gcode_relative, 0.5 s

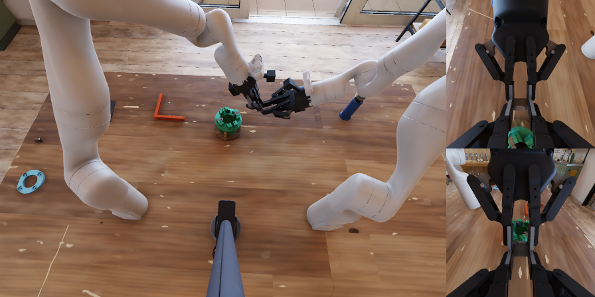R 403 -130 166, 0 87 -50, 100 0 0, 23. L 403 -92 187, -2 -50 -87, -100 1 2, 24. Camera -97 3 806, 45 2 -89, 5 -100 0

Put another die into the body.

T1 G91 G1 X-0.4 Y0.6 Z-0.1 A0.0 B0.0 C0.0 S40.3
T2 G91 G1 X0.0 Y0.0 Z0.0 A0.0 B0.0 C0.0 S14.9
